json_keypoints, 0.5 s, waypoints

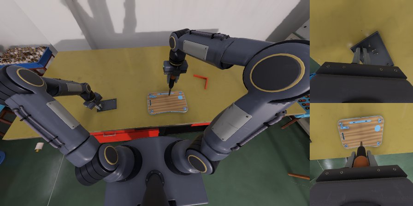R 440 -140 278, 1 0 -100, 0 -100 0, 34. L 452 383 20, -1 0 -100, 84 -54 0, 8. Base. Camera 40 -5 719, 51 -5 -86, -9 -100 0
{"right": {"points": [439.8, -139.9, 397.6, 440.5, -112.5, 277.6, 440.5, -166.9, 277.6]}, "left": {"points": [452.8, 383.6, 139.8, 463.8, 376.0, 19.7, 440.2, 391.0, 19.9]}, "base": [0.0, 0.0, 0.000]}

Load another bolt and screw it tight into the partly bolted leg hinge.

{"right": {"points": [439.9, -140.2, 398.5, 440.5, -117.8, 278.6, 440.5, -161.9, 278.5]}, "left": {"points": [452.3, 380.2, 134.9, 464.0, 372.5, 14.8, 439.5, 388.0, 14.9]}, "base": [0.0, 0.1, 0.000]}
